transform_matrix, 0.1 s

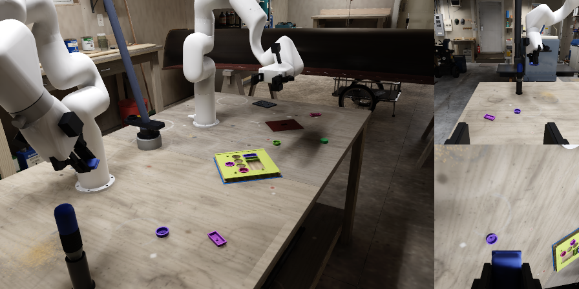R 334 -544 246, 0 48 -88, -38 81 44, 24. L 482 73 299, 0 -100 0, -100 0 0, 64. Camera 950 -951 555, -50 77 -39, 85 53 -4
right matrix: -0.923 -0.385 0.001 0.334 -0.338 0.812 0.475 -0.544 -0.183 0.439 -0.880 0.246; gripper: 0.024
left matrix: -0.002 -1.000 0.002 0.482 0.001 -0.002 -1.000 0.073 1.000 -0.002 0.001 0.299; gripper: 0.064

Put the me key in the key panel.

right matrix: -0.938 -0.347 0.001 0.362 -0.286 0.775 0.564 -0.502 -0.197 0.529 -0.826 0.249; gripper: 0.018
left matrix: -0.001 -1.000 0.001 0.482 -0.001 -0.001 -1.000 0.073 1.000 -0.001 -0.001 0.300
